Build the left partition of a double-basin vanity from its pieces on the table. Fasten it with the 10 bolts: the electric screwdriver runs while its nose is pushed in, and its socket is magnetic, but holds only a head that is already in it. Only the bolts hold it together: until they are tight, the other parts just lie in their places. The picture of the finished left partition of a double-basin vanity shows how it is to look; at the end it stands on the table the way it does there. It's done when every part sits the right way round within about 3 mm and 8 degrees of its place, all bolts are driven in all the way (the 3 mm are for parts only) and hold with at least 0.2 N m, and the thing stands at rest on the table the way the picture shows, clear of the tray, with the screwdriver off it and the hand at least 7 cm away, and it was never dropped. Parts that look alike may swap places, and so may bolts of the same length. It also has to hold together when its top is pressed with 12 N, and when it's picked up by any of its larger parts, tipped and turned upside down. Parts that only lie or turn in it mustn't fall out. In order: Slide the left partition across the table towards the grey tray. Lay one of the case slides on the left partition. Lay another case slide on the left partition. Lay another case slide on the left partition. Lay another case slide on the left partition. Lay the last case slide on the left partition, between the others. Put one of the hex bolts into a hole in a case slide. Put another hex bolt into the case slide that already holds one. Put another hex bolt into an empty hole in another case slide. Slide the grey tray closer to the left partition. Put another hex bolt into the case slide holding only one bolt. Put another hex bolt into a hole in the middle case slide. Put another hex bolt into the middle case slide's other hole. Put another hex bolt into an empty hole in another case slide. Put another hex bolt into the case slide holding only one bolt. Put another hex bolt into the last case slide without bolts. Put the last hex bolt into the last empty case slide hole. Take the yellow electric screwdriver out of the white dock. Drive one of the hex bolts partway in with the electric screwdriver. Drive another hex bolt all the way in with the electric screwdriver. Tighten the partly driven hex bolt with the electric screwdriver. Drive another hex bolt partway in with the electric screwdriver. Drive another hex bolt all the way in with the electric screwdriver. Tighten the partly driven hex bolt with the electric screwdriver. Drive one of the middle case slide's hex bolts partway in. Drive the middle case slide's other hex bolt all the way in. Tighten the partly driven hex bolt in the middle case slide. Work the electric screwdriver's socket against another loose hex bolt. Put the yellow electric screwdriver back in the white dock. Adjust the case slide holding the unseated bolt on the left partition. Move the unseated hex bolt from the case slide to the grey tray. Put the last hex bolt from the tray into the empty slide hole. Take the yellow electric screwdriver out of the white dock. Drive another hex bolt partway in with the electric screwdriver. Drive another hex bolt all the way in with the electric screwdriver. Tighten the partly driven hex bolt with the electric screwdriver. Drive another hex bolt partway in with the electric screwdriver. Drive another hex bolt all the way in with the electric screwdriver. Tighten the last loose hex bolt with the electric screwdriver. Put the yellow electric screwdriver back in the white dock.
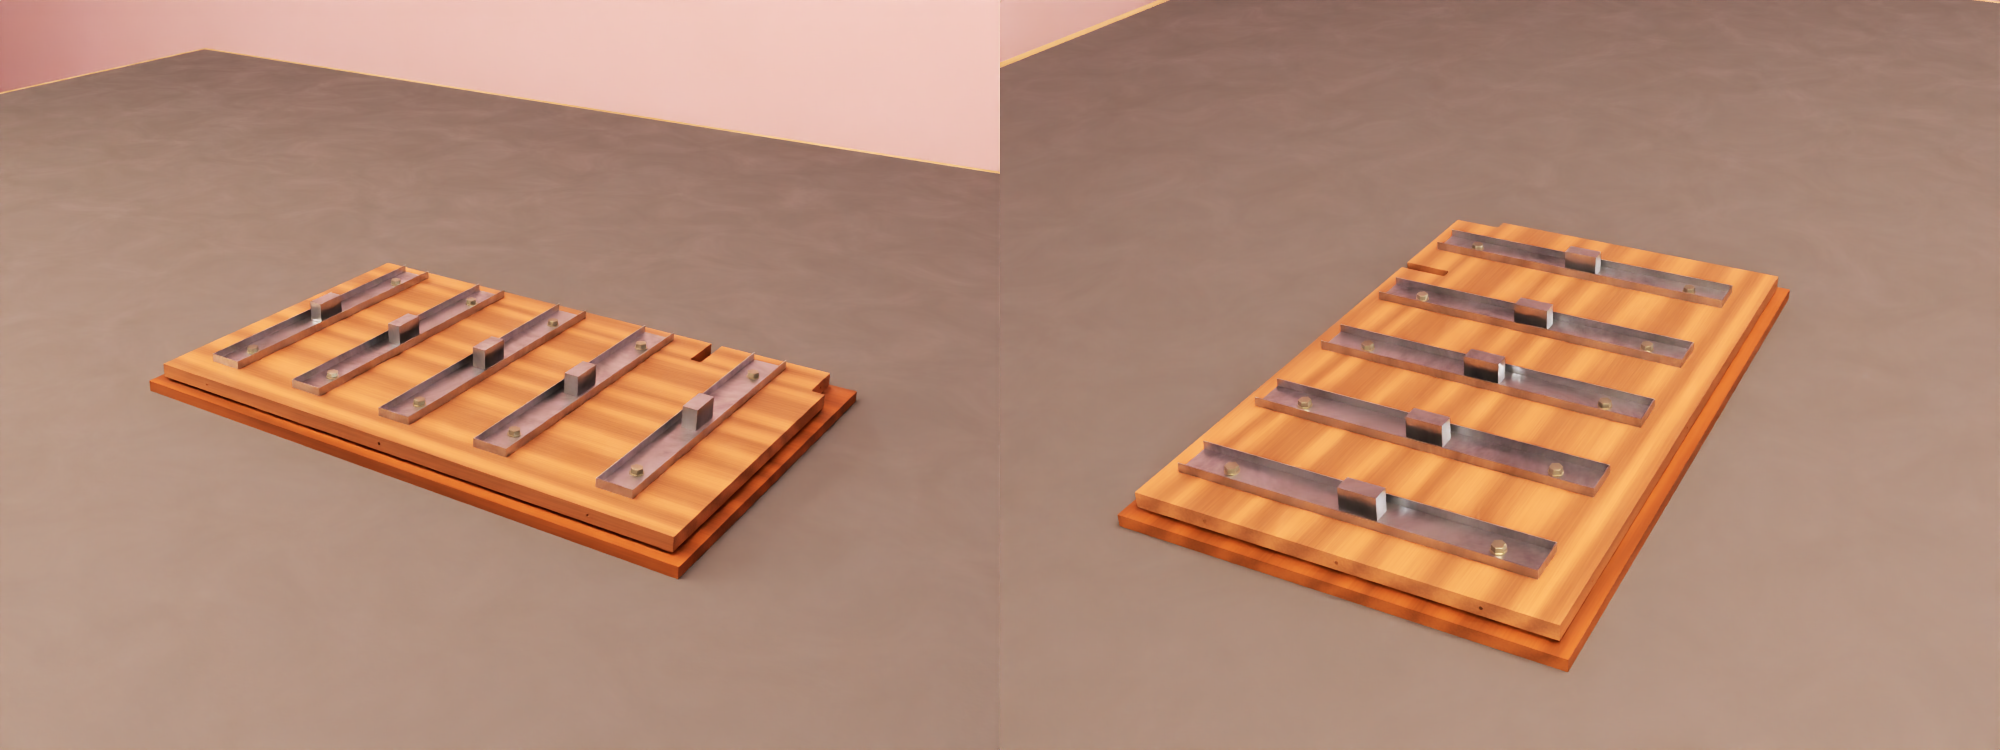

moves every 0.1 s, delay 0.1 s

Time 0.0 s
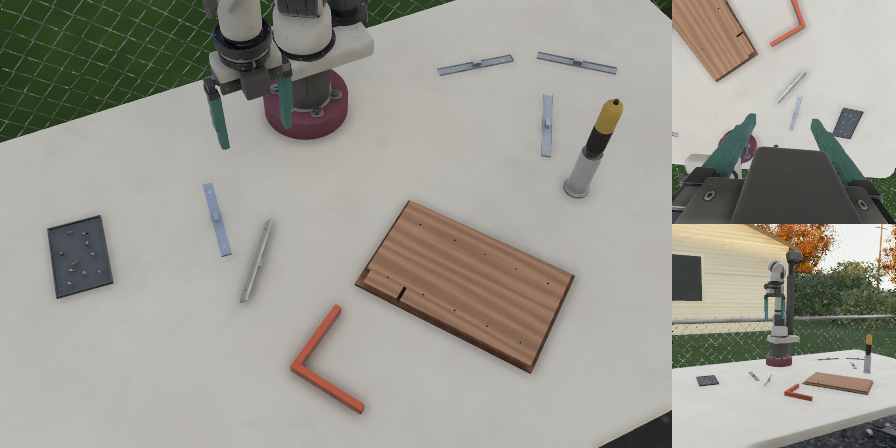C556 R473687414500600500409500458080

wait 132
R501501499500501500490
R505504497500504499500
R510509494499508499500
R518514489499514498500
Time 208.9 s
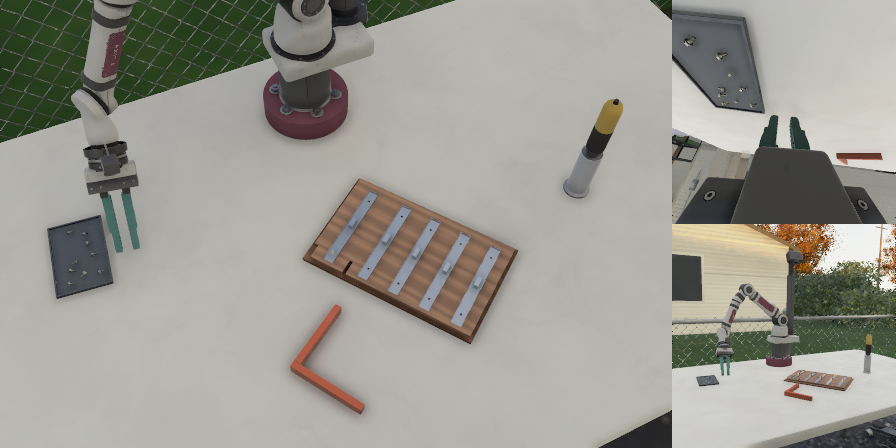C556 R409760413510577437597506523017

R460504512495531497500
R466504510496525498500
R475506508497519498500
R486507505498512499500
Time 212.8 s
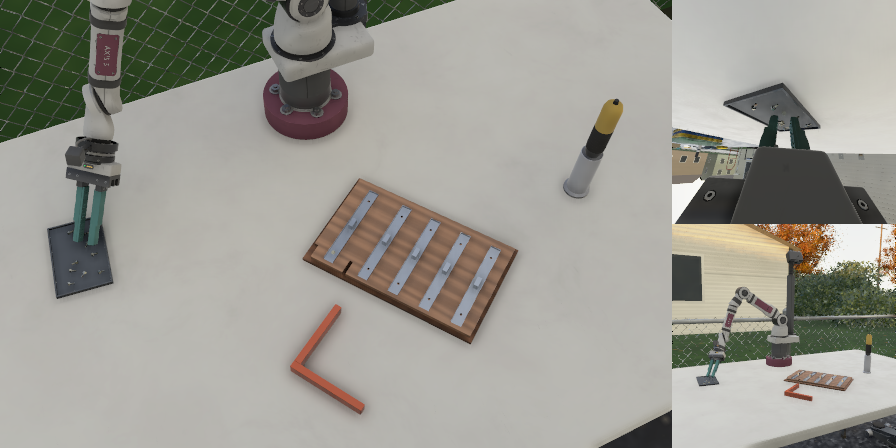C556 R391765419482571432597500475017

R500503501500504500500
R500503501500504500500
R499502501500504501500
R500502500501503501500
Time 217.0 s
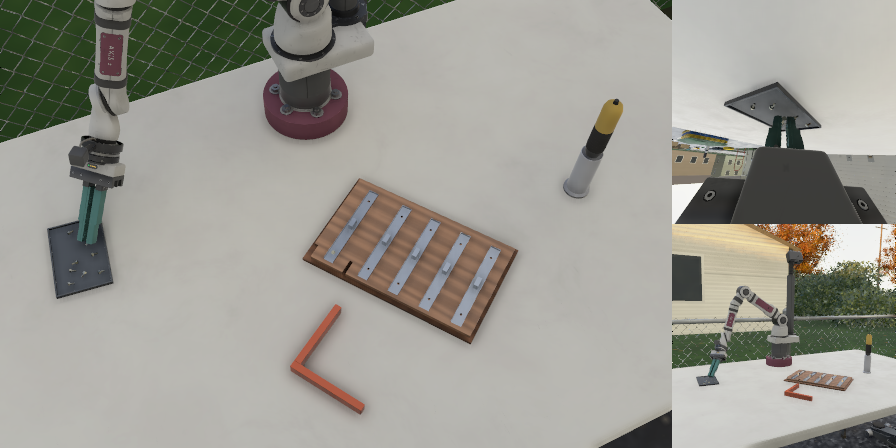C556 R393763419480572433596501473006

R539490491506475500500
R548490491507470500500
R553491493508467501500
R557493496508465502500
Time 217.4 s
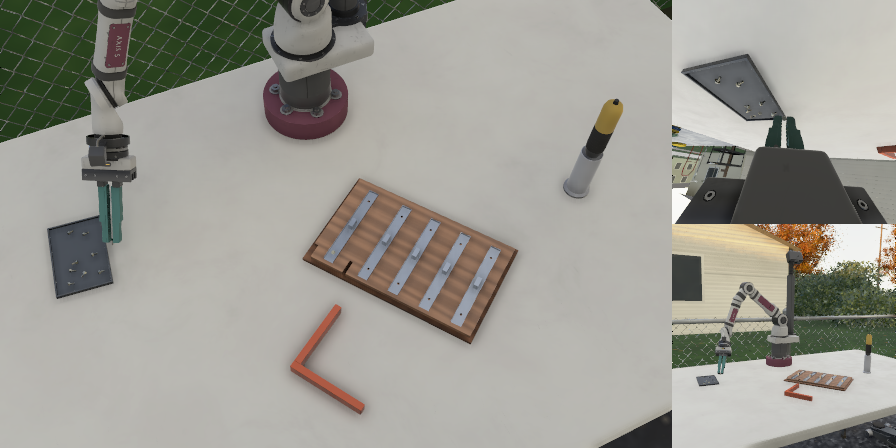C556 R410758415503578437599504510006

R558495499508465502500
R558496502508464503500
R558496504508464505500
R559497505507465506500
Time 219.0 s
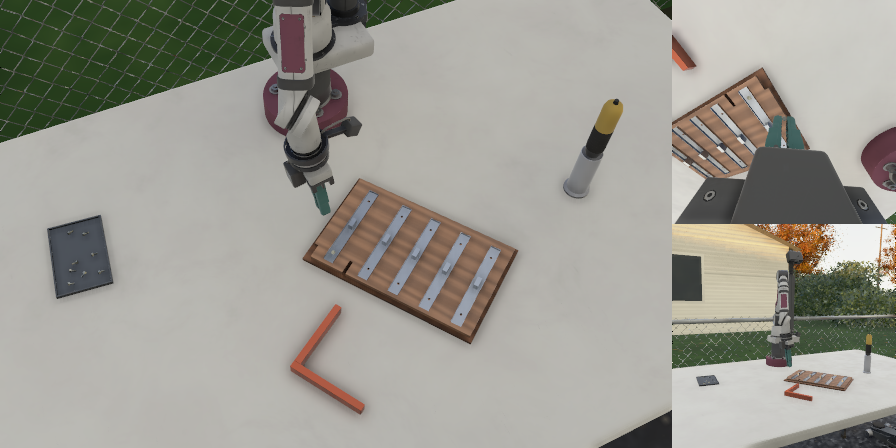C556 R500753432510599504444502583006

R535510521496469505500
R528512517497475503500
R519513512498483502500
R511511507499491501500
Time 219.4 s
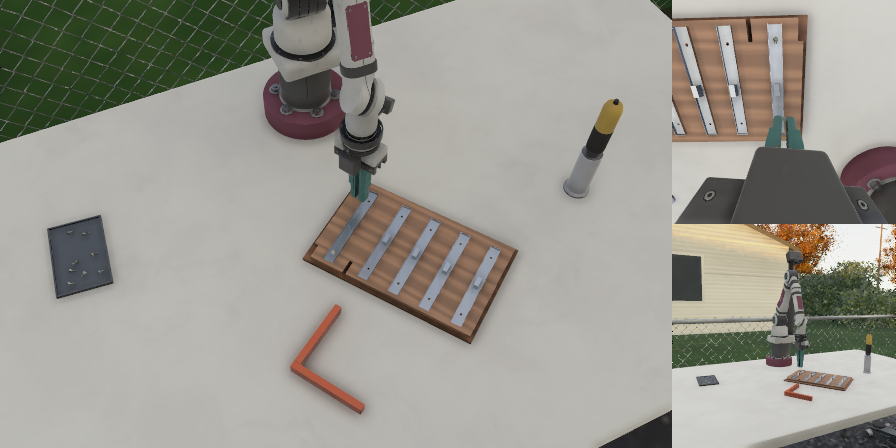C556 R513757439500600500416500554006

R505508503
R501505500500499499500
R500503500
hold
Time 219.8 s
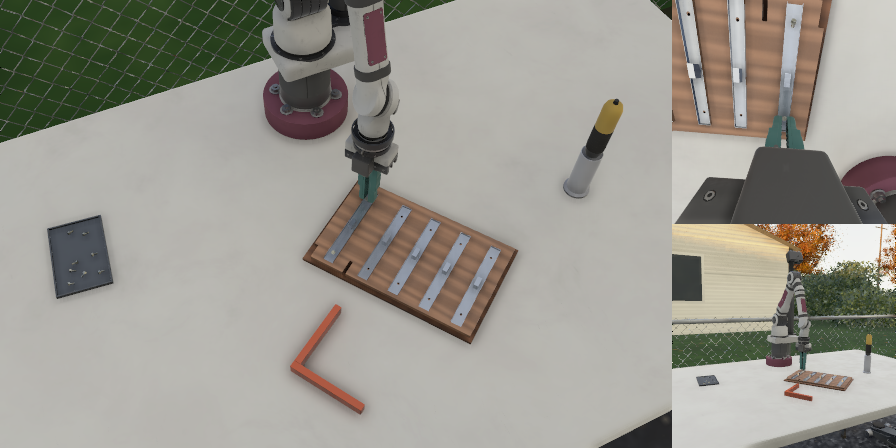C556 R515761440499600499413500549006

hold
hold
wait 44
R501502500
R501503500
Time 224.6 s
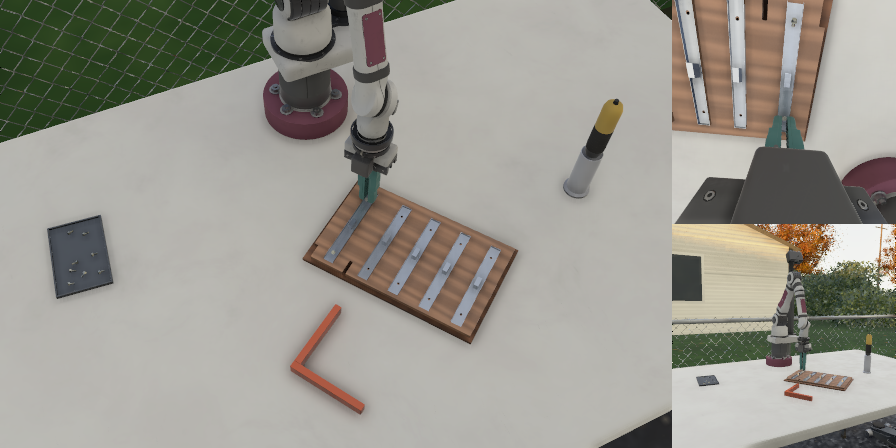C556 R515761441500600499413500549006

R501503501
R501502501
R501502501
R501502501
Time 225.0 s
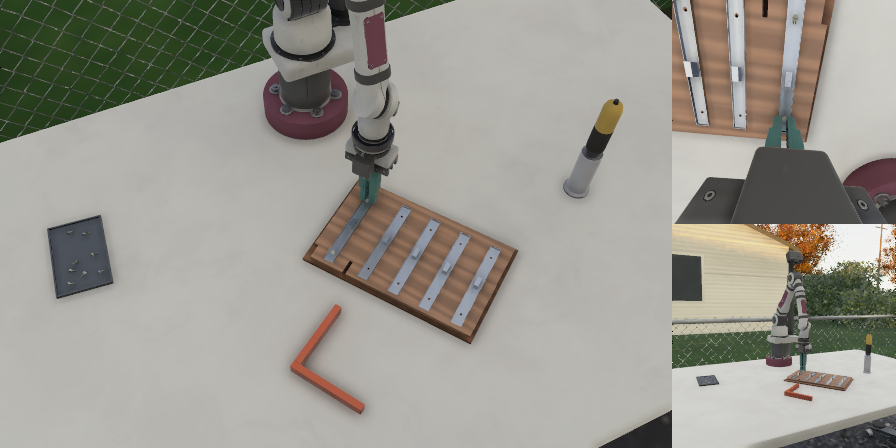C556 R515762441500600499413500549006

hold
R500501501
hold
hold
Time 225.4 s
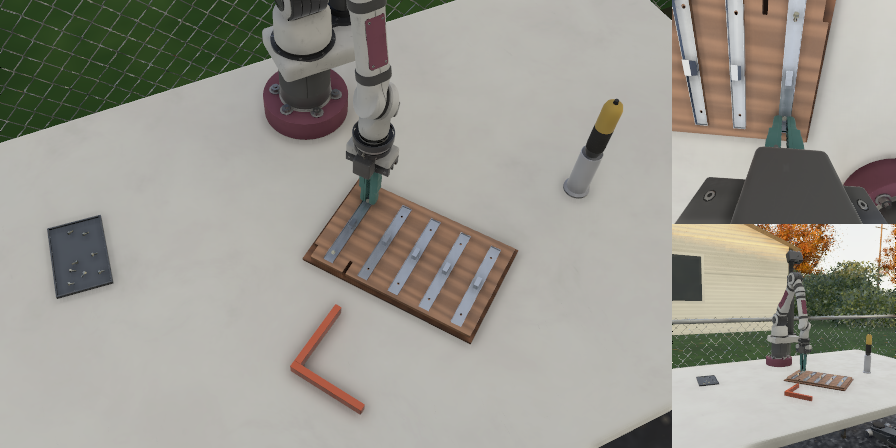C556 R516763441500600499413500549006

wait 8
R500501500
hold
R500501500
hold
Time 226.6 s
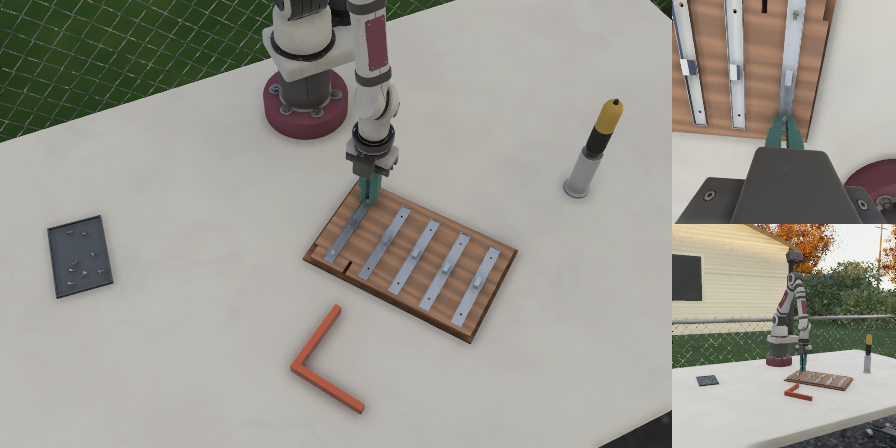C556 R516763441500600499413500549006

hold
hold
hold
hold
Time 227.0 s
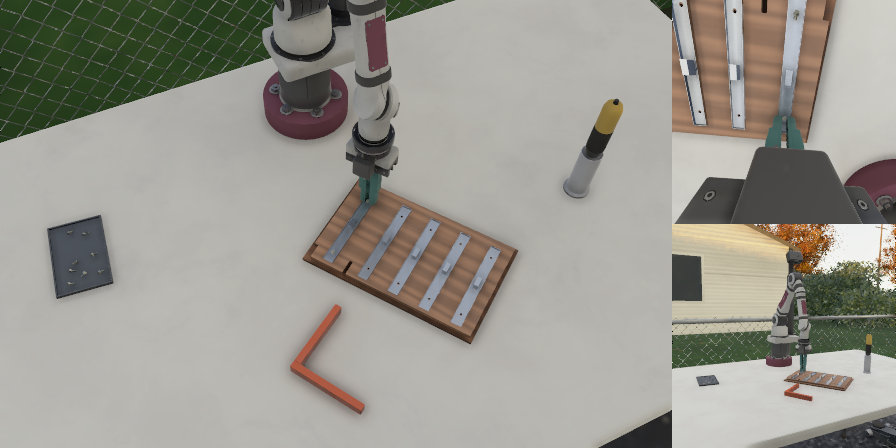C556 R516763441500600499413500549006

hold
hold
hold
hold
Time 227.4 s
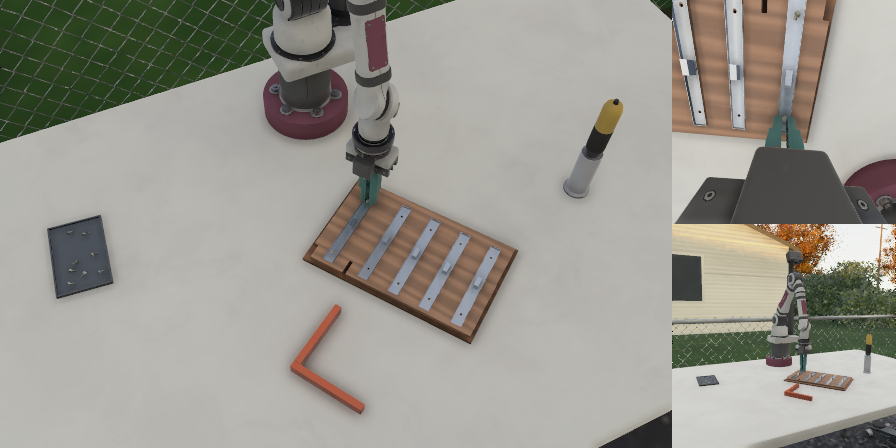C556 R516763441500600499413500549006

R500500500500500500505
hold
hold
hold
hold
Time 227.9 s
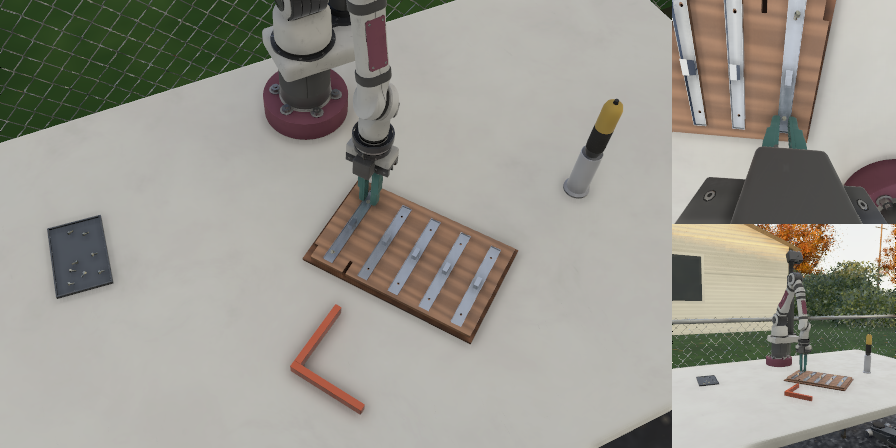C556 R516763441500600499413500549011

hold
hold
hold
hold
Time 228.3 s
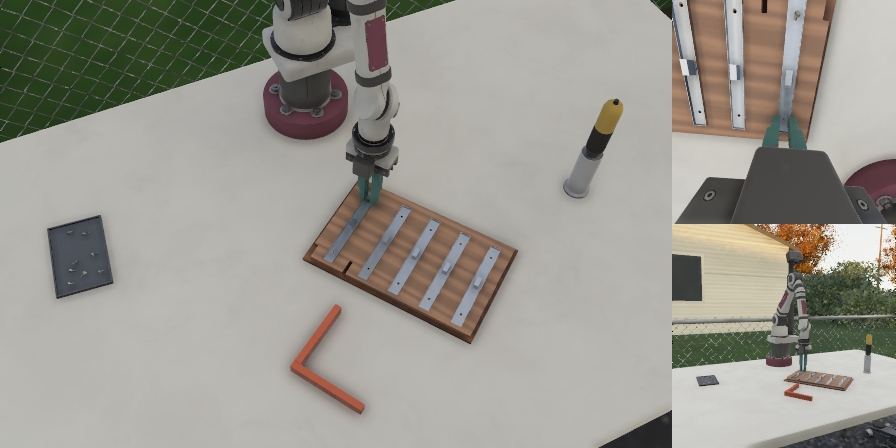C556 R516763441500600499413500549011

hold
hold
hold
hold
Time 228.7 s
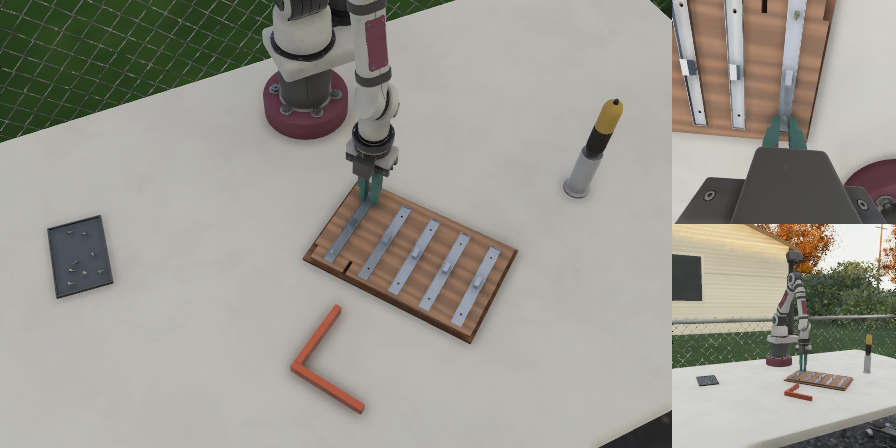C556 R516763441500600499413500549011

hold
hold
hold
hold
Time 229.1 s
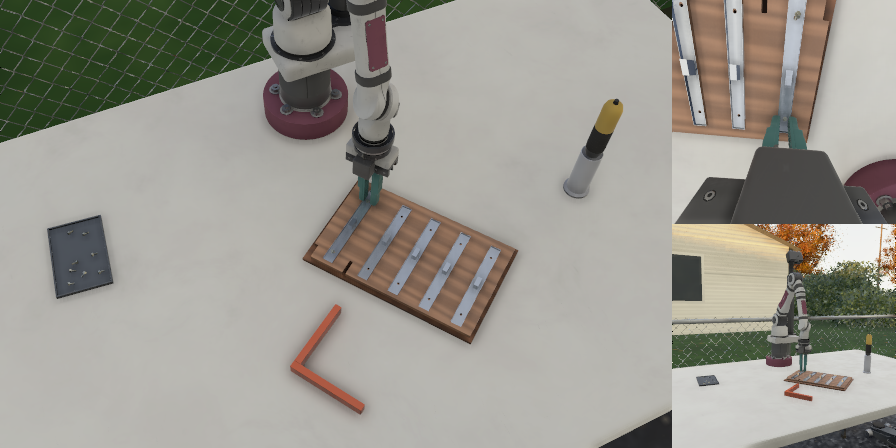C556 R516763441500600499413500549011

hold
hold
hold
hold
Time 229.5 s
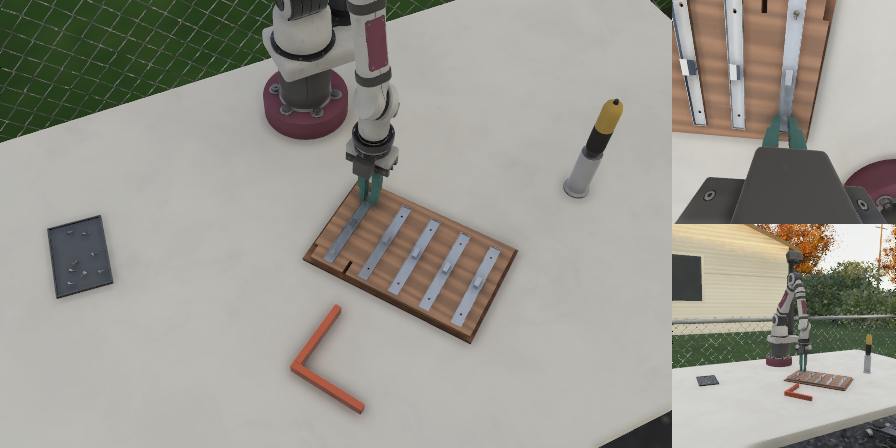C556 R516763441500600499413500549011

hold
hold
hold
hold
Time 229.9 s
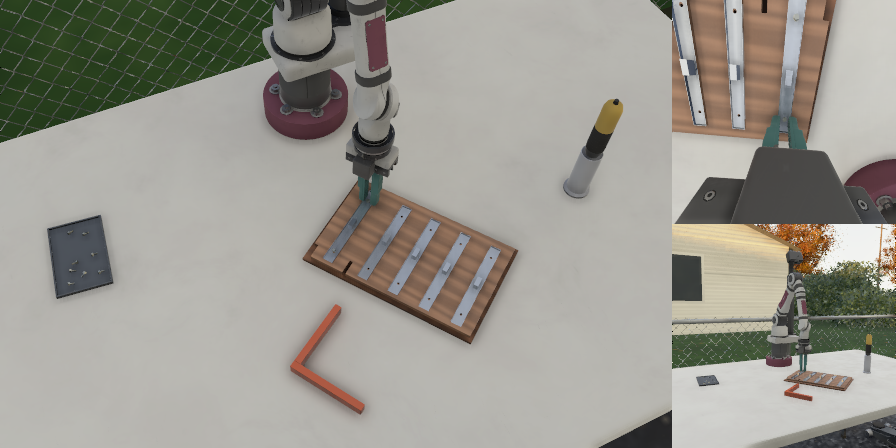C556 R516763441500600499413500549011

hold
hold
hold
hold
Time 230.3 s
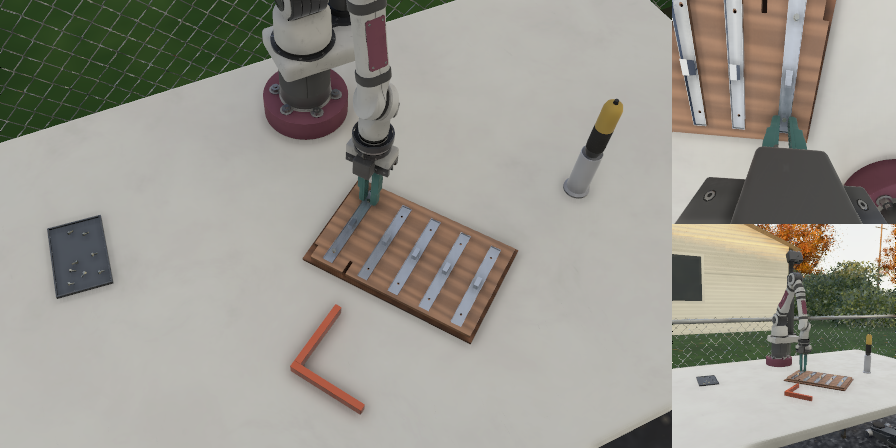C556 R516763441500600499413500549011

hold
hold
hold
hold
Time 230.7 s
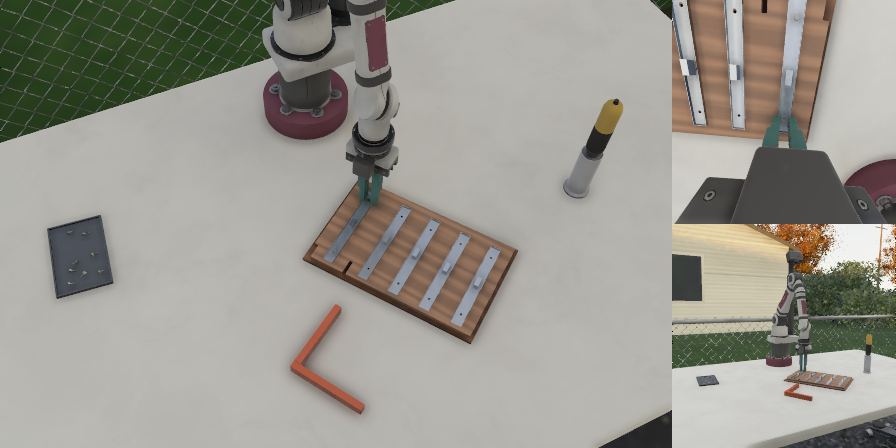C556 R516763441500600499413500549011

hold
hold
hold
hold
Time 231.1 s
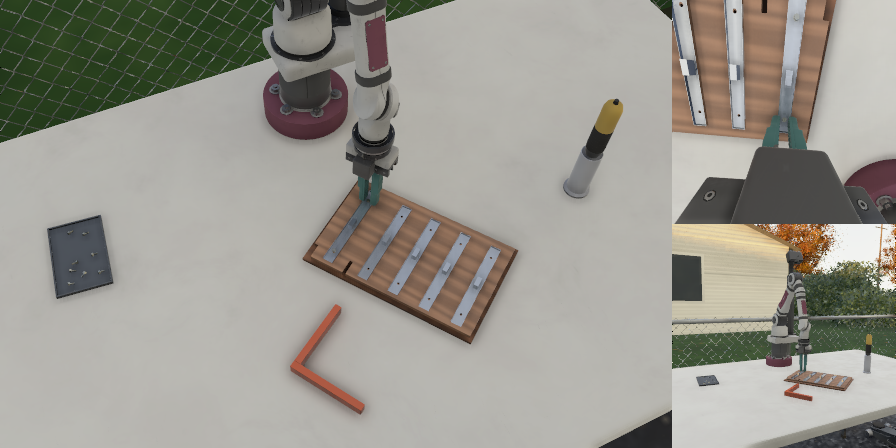C556 R516763441500600499413500549011

hold
hold
hold
hold
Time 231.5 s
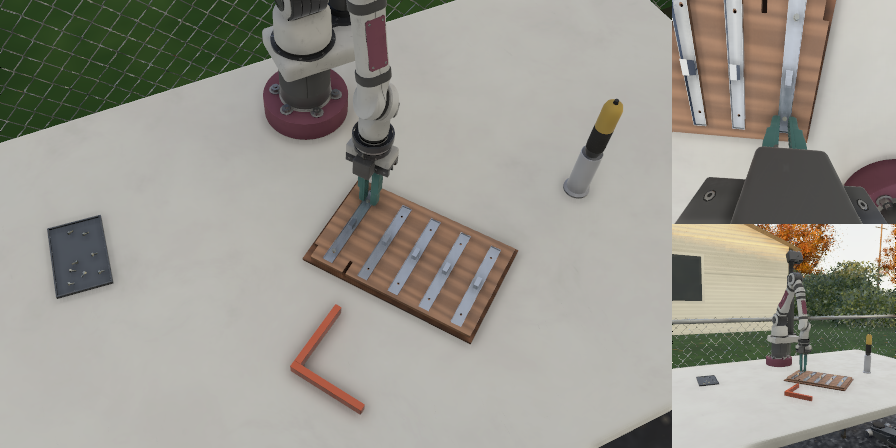C556 R516763441500600499413500549011

hold
hold
hold
hold
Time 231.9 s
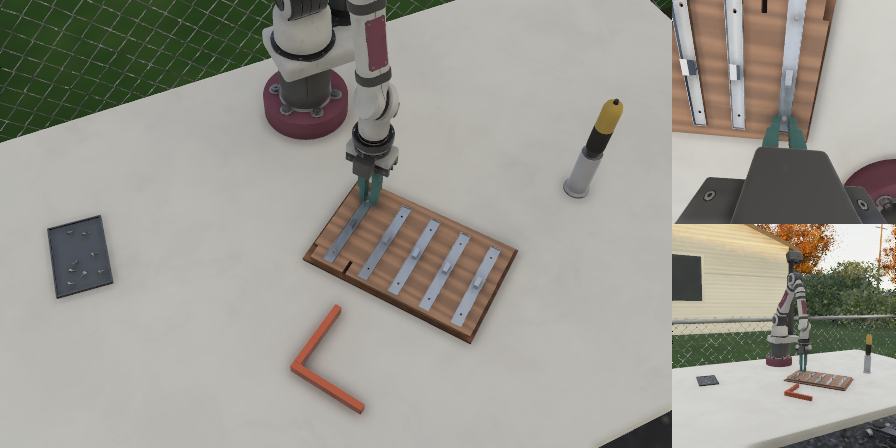C556 R516763441500600499413500549011

hold
hold
hold
hold
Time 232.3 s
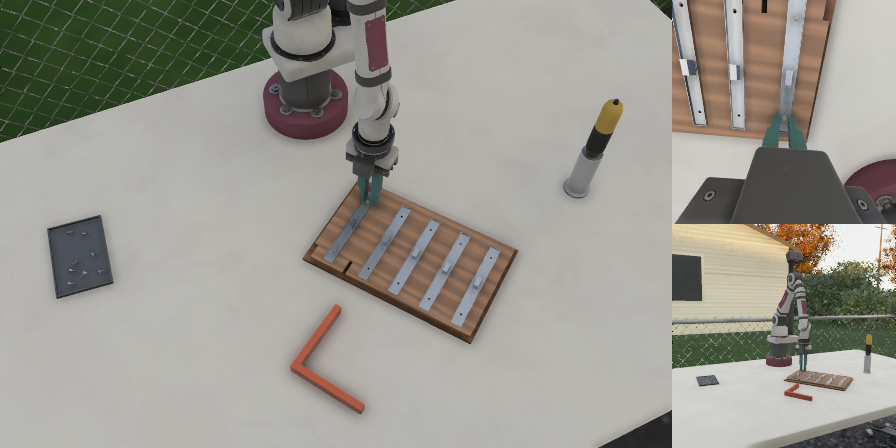C556 R516763441500600499413500549011

hold
hold
hold
hold
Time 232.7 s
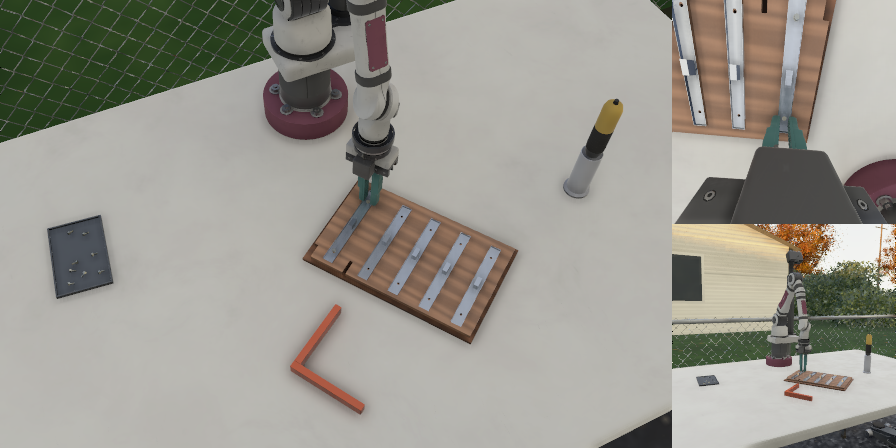C556 R516763441500600499413500549011

hold
R500499500
R501498500
R501495500
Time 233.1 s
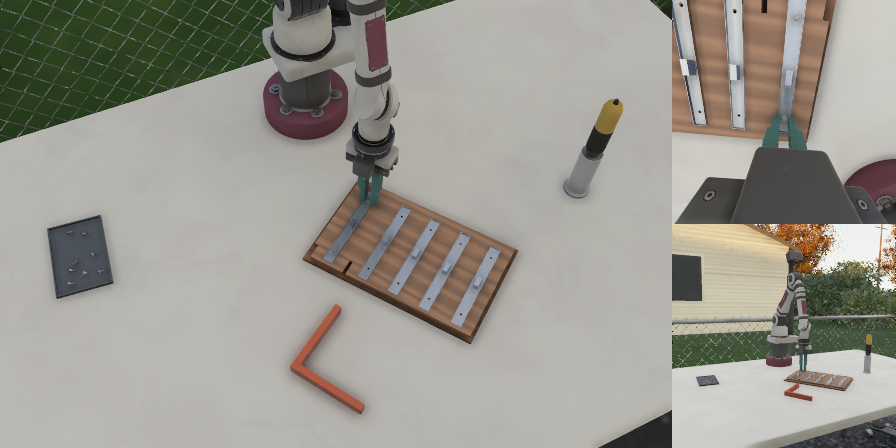C556 R516763441500600499413500549011

R500493500
R497491499501503499506
R493490495501507498500
R486491490502513497500
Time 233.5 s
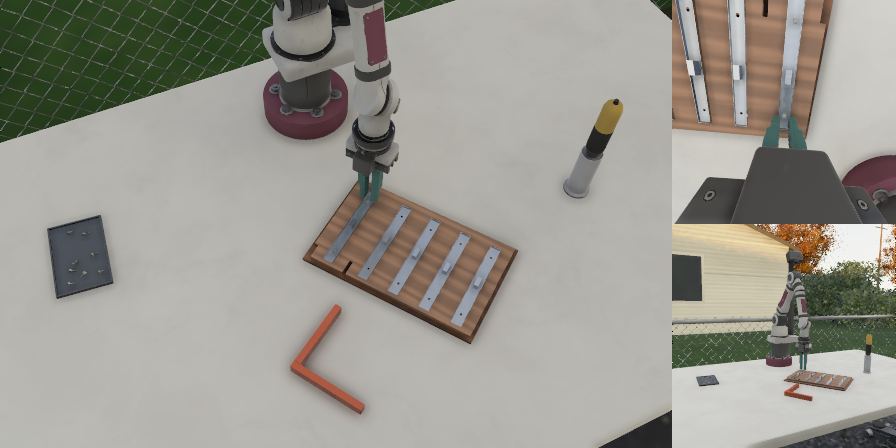C556 R515759441501600500414501551012

R478493485503521495500
R472494480503528493500
R468495477503532491500
R464498477503533491500
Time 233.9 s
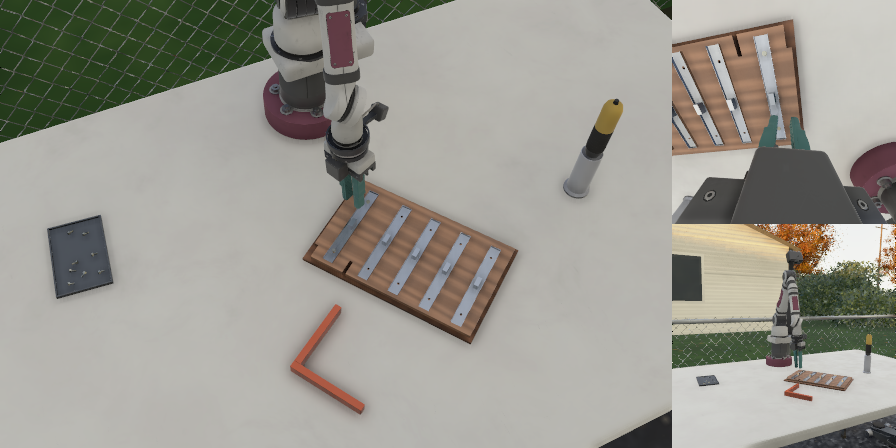C556 R507757435509600502432504573017

R460501477502534491500
R458503477501534491500
R457503477500534491500
R457503478499534491500
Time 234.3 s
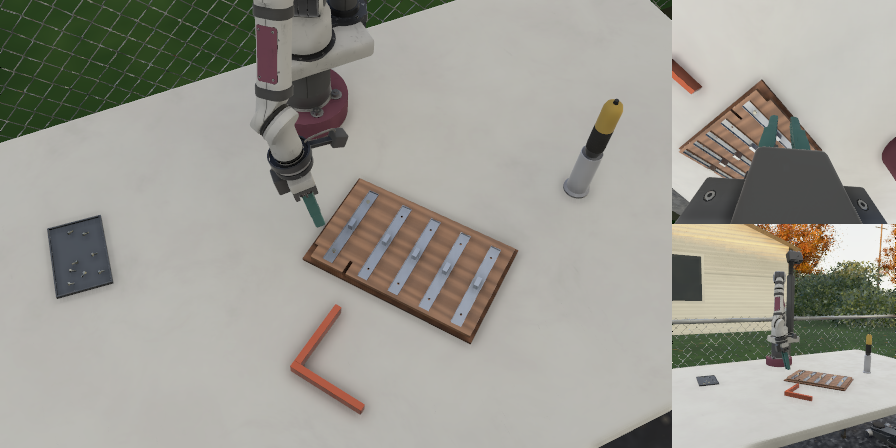C556 R488757424526596496483508598017

R456503479498534491500
R454503480497534492500
R453502481496534492500
R453502482495534492500
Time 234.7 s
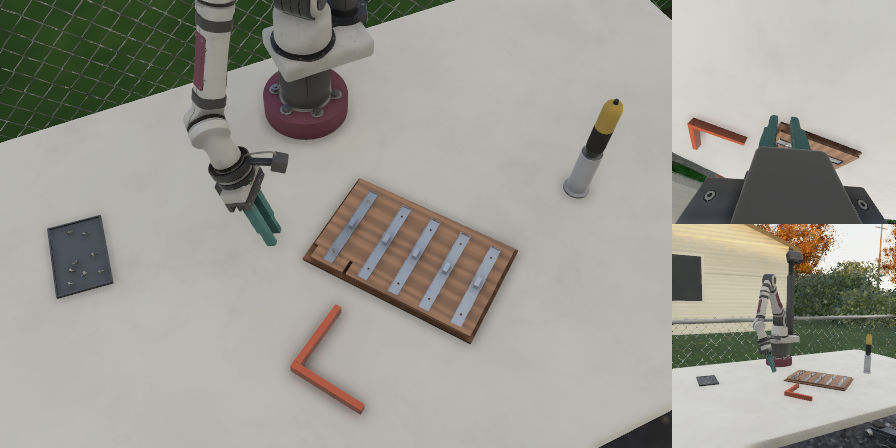C556 R469758415534591478534510594017

R451502484495535493500
R450502486495535494500
R450503488494535495500
R449503490493535495500
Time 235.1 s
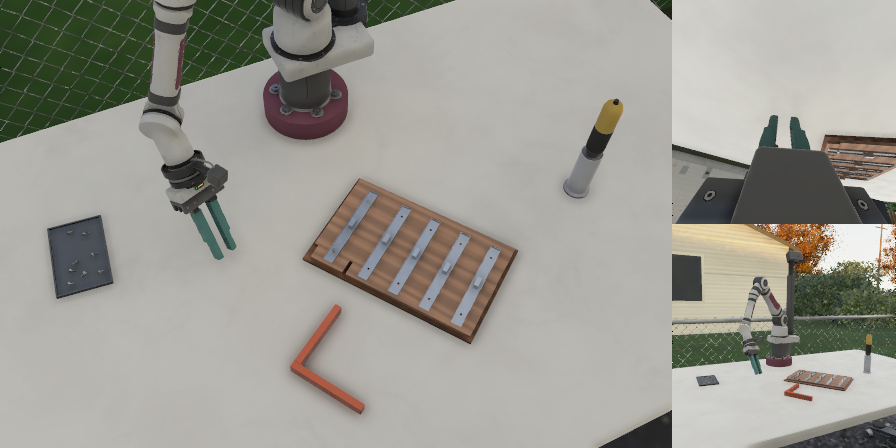C556 R451758409530586458572509569017

R448503492493535496500
R447504493494535497500
R447505494494535497500
R447504495493535498500
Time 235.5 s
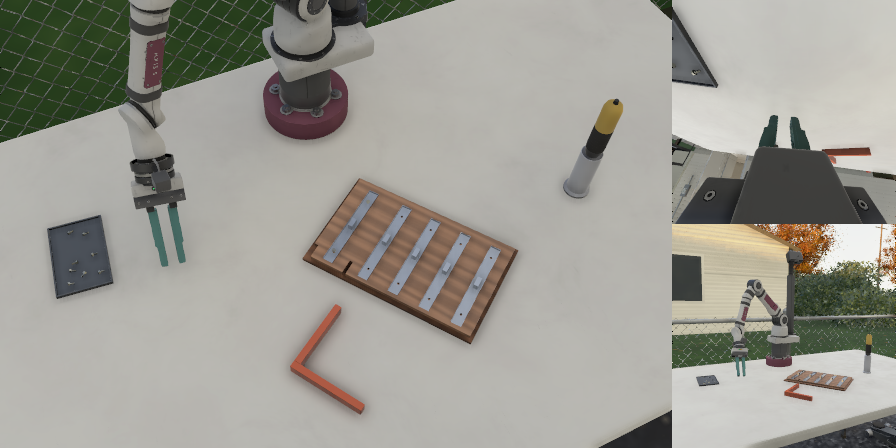C556 R429760405509579440597507524017

R447503497494535498500
R449503500495534499500
R451504502495533500500
R458505503496528500500
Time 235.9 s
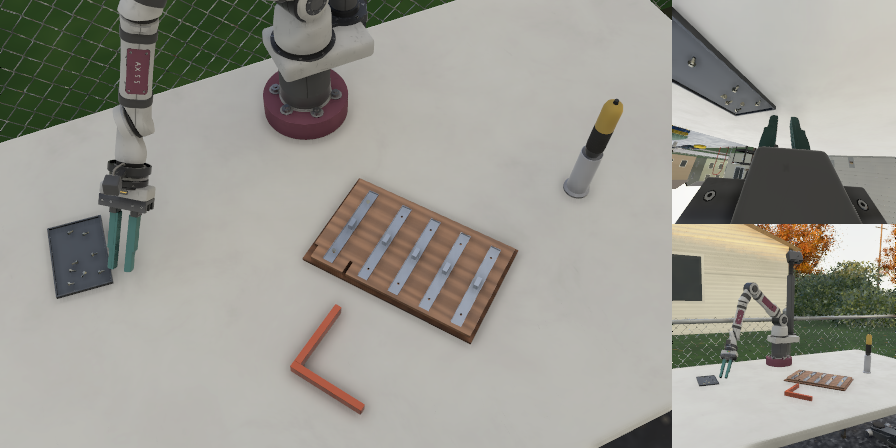C556 R407761403481574435597503474017

R468504503497521500500
R480504502498514500500
R490506500499507501500
R497506499500503501500
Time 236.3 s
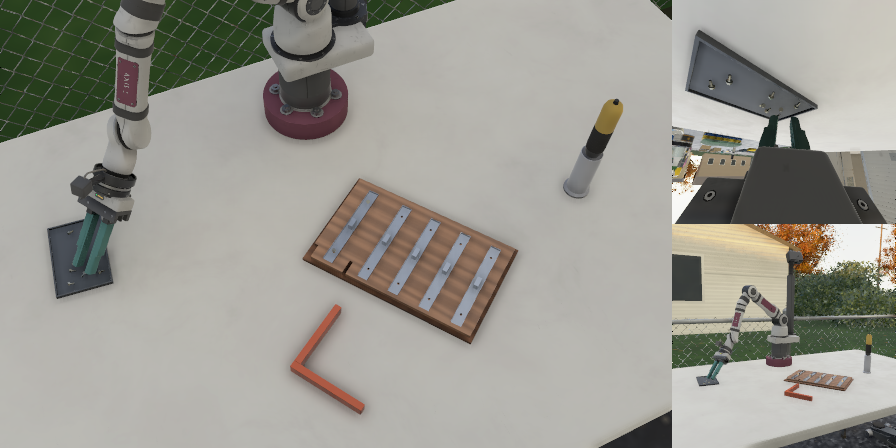C556 R393763404461571441583499444017

R499504499
hold
hold
hold
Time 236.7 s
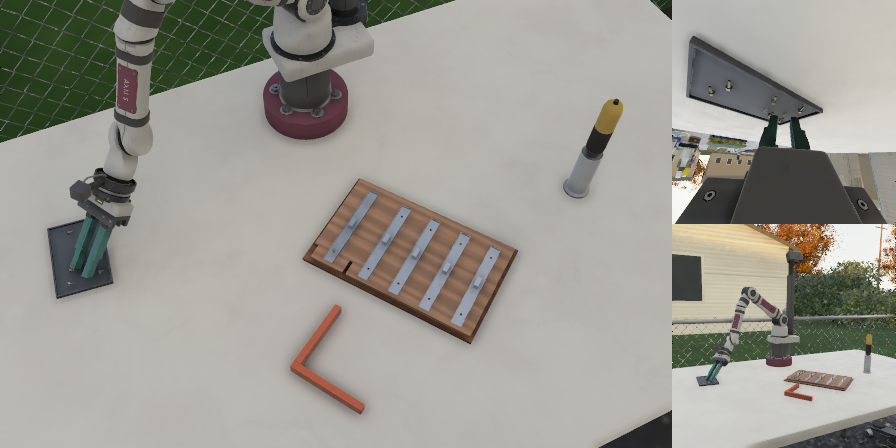C556 R392765404460570442582500443017

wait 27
R500501500500499500493
R500502501500498500500
R500503501500498500500
R500503500501497499500
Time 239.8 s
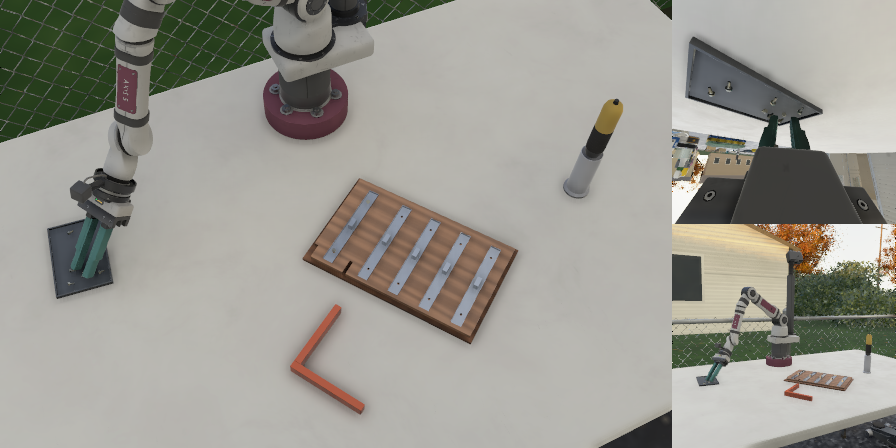C556 R392765404461570441583500445010

R500502500
R500502501500499500500
hold
hold
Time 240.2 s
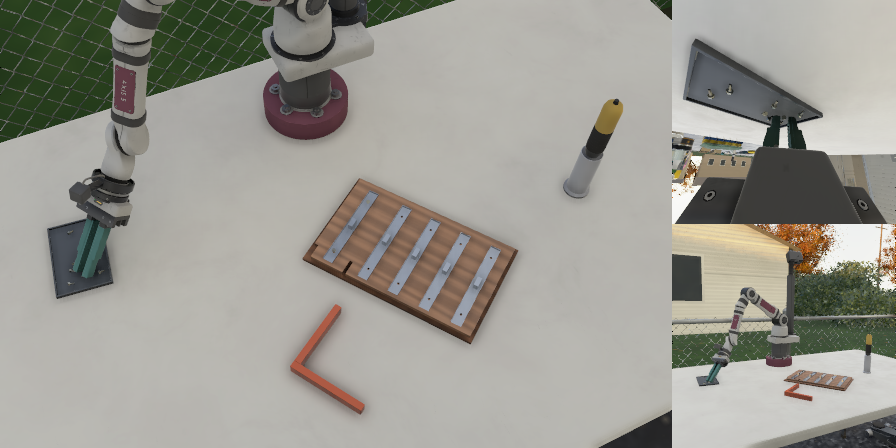C556 R392766404462571440585500447010

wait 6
R499500499
hold
hold
R500501500
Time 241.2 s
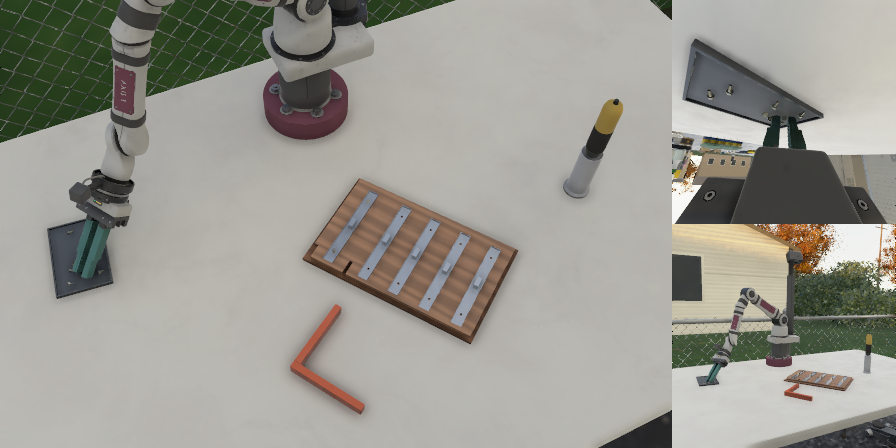C556 R392766404462571440585500447010

R500502500
R500501500500500500497
R500502500500500500505
hold
hold
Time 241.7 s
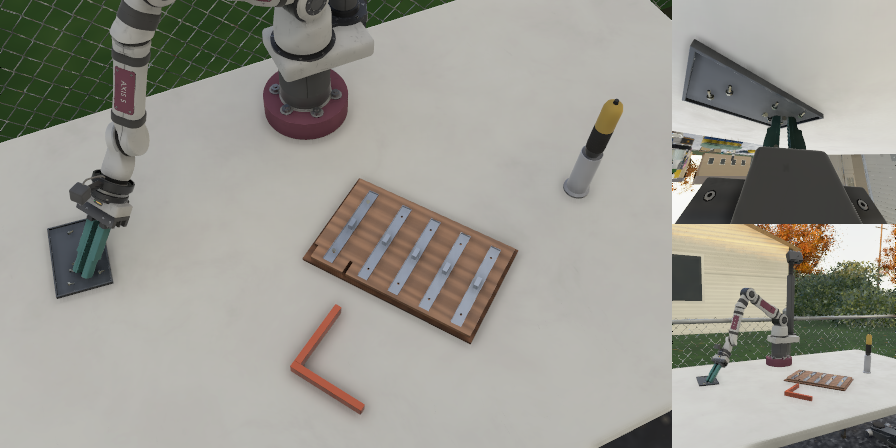C556 R392766404462571440585500447007

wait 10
R500501500
R500500500
R500498500
R500494500
R502491499500498500500
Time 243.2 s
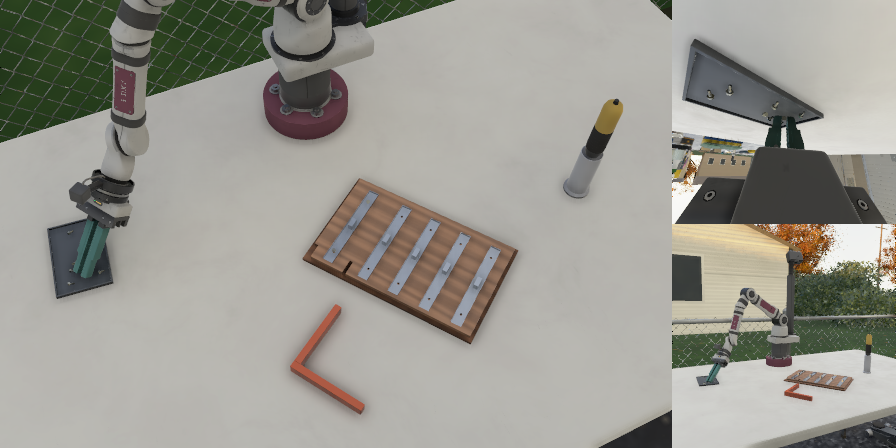C556 R392766404462571440585500447007

R507490497500494501500
R515489495501489502500
R525487493501481503500
R534486491501474504500
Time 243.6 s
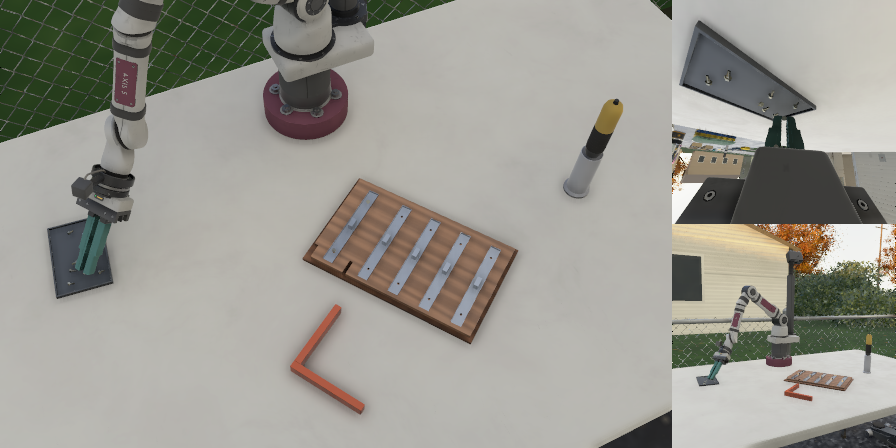C556 R396761402468571437590503457007

R541485490501469504500
R545485490501466504500
R546486491502465504500
R547487492502465505500
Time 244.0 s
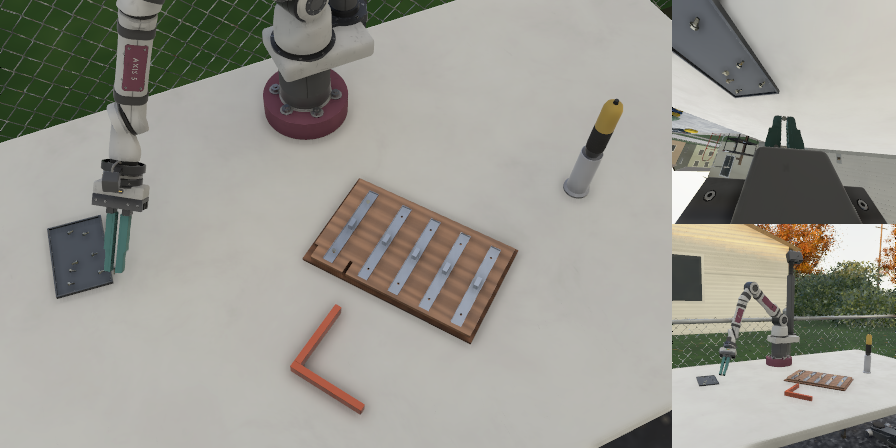C556 R411755399490570430599510495007

R547489494502464505500
R548492495503464505500
R548493497503465506500
R548493498503465507500
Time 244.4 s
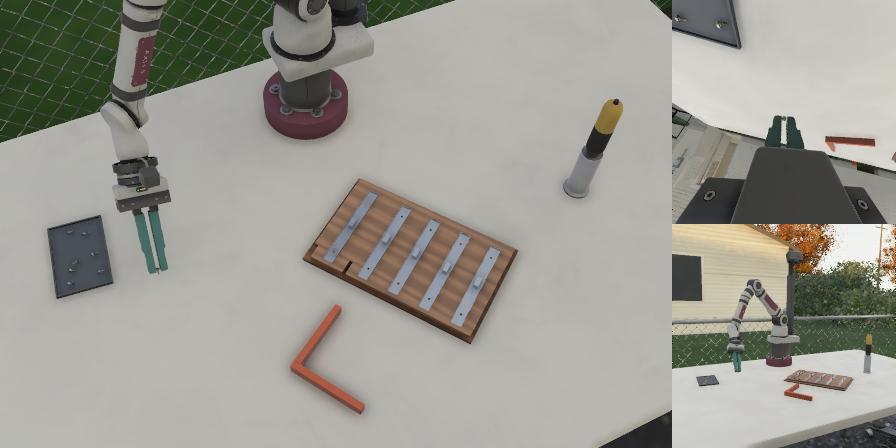C556 R434750396522574437584518550007

R549496499504465507500
R549498499504466507500
R549499500503466508500
R549500501503466509500
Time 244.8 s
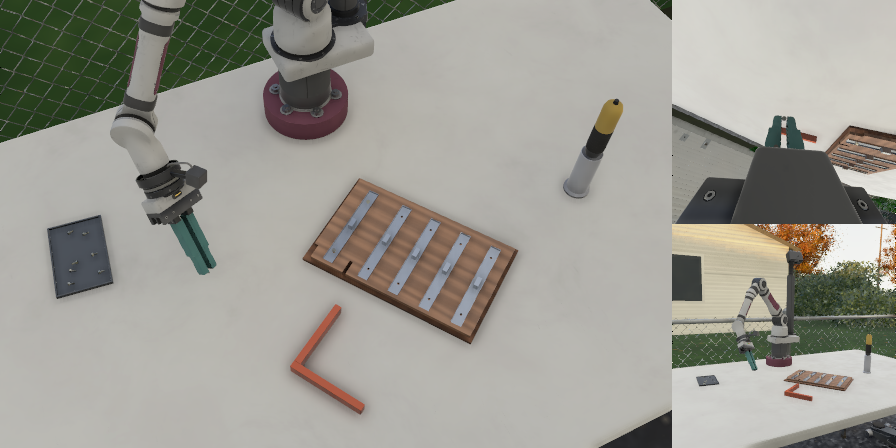C556 R454749396539581457547523585007

R548502503503466510500
R547503505503467511500
R546503505503467512500
R545503505502468513500
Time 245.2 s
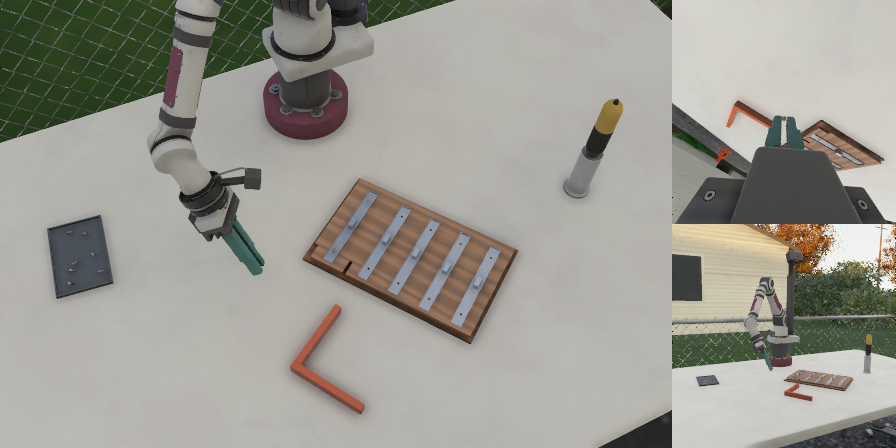C556 R474749397541589481497522597007

R544504506501468513500
R545506507500469514500
R545509508500469514500
R544512509499470514500
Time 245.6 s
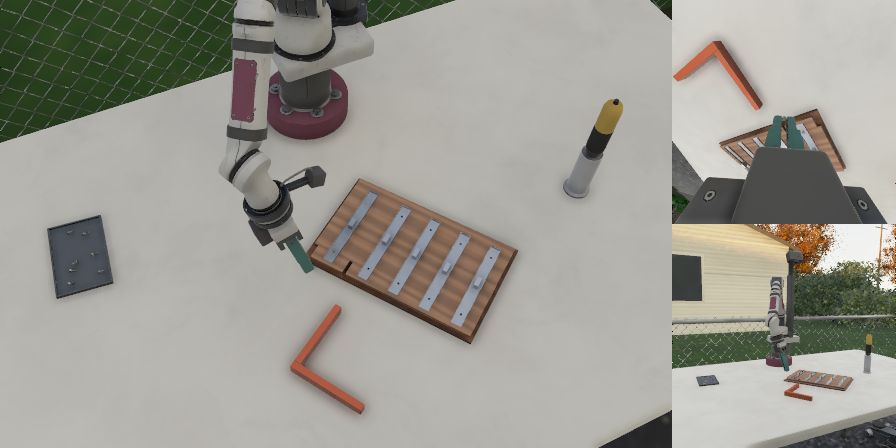C556 R494752400525597498449515584007

R542514509498471514500
R537513508497475513500
R528512506497481510500
R518510504498488506500
